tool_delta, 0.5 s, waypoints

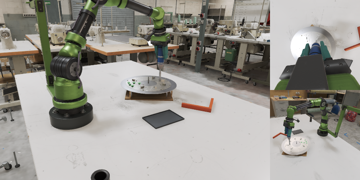R 149 203 1070, 18 96 21, 77 0 -64, 37. Camera 401, 0 35 94, 100 -1 0

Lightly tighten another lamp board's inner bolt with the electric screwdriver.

R498500505500500500464
